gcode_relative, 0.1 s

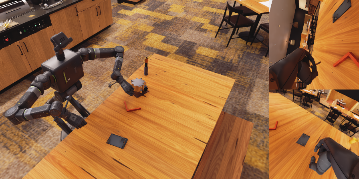R 461 -305 270, -13 26 -96, 98 19 -9, 8, tips 17 30 107, 18 63 107, 6 43 74, -10 40 66, -21 39 60. L 549 213 168, 49 37 -79, -77 61 -19, 0, tips 18 -37 106, 19 -52 108, 7 -45 63, -10 -43 56, -22 -41 51. Base. Camera 1263 -829 1383, -41 62 -67, 84 54 -2

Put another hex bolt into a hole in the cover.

T1 G91 G1 X-4.1 Y-17.8 Z6.3 A-2.6 B-1.6 C1.5 S8.5
T2 G91 G1 X-1.9 Y21.3 Z2.4 A2.0 B-0.1 C-0.1 S0.0
